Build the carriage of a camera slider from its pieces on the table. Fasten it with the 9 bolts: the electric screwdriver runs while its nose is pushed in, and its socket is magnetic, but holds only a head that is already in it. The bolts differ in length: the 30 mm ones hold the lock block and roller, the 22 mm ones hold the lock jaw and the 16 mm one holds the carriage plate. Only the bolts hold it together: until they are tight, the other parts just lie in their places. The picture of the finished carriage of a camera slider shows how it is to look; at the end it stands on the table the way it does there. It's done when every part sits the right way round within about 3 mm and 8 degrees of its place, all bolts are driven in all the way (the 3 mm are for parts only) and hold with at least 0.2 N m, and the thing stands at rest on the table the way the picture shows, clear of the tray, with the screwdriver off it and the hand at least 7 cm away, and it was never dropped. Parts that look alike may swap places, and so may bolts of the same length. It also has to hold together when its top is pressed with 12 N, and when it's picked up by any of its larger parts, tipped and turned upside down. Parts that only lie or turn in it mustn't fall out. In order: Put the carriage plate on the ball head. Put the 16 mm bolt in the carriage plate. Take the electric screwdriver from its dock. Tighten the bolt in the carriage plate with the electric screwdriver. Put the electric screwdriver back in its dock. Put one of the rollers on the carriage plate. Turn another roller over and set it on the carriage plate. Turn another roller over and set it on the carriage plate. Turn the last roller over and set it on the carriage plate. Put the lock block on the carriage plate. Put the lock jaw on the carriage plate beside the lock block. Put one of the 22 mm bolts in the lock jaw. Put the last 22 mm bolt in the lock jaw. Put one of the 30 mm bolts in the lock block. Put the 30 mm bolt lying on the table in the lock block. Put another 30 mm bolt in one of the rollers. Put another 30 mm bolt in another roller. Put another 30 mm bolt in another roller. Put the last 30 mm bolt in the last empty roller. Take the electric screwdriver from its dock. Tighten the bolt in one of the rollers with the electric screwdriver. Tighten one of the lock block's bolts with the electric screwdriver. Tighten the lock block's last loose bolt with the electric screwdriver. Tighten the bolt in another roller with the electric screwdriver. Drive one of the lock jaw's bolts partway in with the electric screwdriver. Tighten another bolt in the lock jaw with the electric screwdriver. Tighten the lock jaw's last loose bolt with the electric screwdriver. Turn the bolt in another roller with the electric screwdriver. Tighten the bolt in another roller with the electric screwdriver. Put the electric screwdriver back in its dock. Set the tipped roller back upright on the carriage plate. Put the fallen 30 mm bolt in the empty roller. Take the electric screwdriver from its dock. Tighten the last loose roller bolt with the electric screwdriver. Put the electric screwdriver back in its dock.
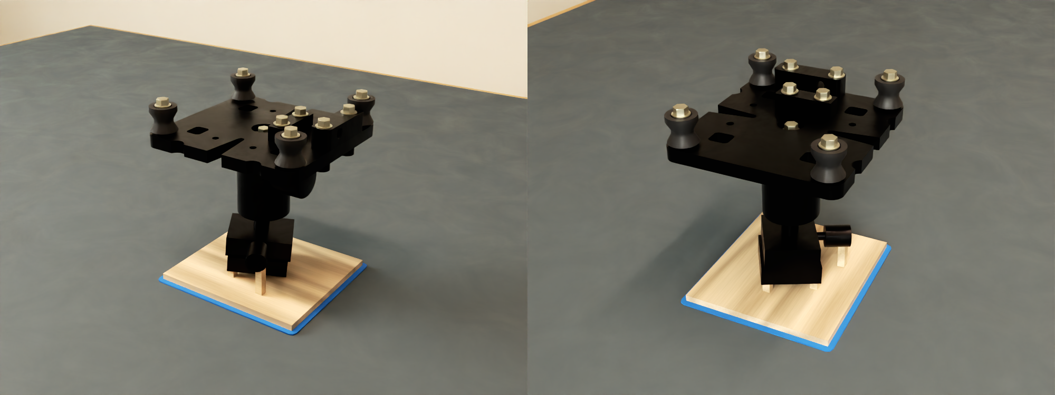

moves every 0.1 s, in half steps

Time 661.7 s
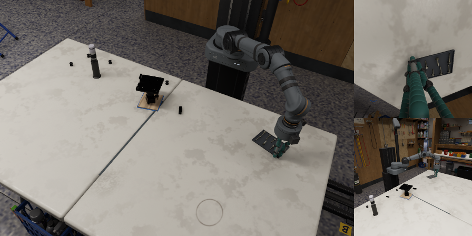C545 R621767469500600501404500530015e601675522

R502482501
R513470506
R537472516
R562484529
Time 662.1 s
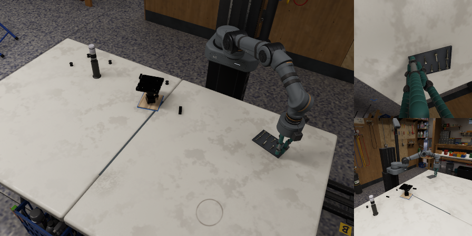C545 R624763471501600500405500530015e602672523

R574494537
R577498539
R581504537
R577510532
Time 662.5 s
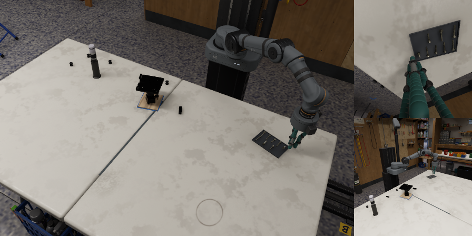C545 R638762478500600500405500530015e613671528

R567512528
R548514521
R524518510
R508520505
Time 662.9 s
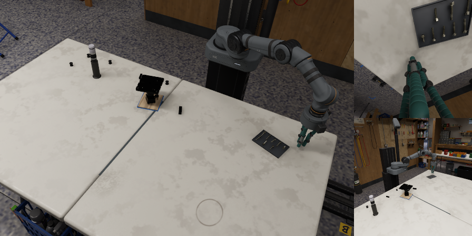C545 R651765484500600501404500530015e620674530

R502512501
hold
hold
hold
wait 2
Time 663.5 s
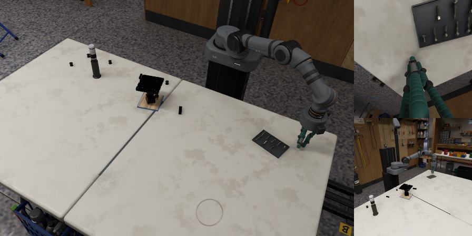C545 R651767484500600501404500530015e620674530

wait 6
R500502500
R500504500
R500506500500502500500
R501506498
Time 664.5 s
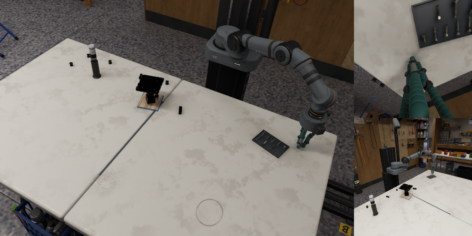C545 R651768484500600501405500530015e620674530

R501504498
R500502500
hold
hold
hold
